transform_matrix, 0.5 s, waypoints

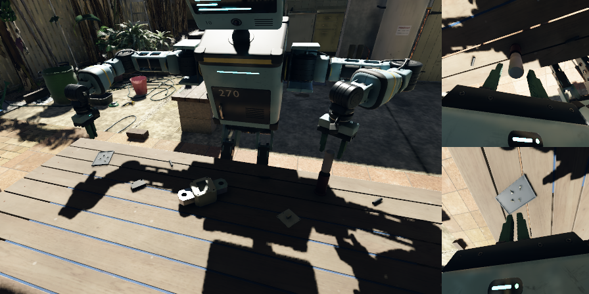R 351 -647 131, 0 0 -100, 100 0 0, 8. L 341 375 195, -1 0 -100, -50 -87 1, 52. Base. Camera 1108 221 690, -79 -26 -55, -28 96 -4
right matrix: -0.004 1.000 0.001 0.351 1.000 0.004 -0.003 -0.647 -0.003 0.001 -1.000 0.131; gripper: 0.008
left matrix: 0.865 -0.501 -0.007 0.341 -0.501 -0.865 -0.003 0.375 -0.005 0.006 -1.000 0.195; gripper: 0.052
base: 0.000 0.000 0.000

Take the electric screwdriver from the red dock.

right matrix: -0.004 1.000 0.002 0.351 1.000 0.004 -0.004 -0.647 -0.004 0.002 -1.000 0.131; gripper: 0.009
left matrix: 0.866 -0.500 0.003 0.341 -0.500 -0.866 -0.003 0.373 0.004 0.002 -1.000 0.137
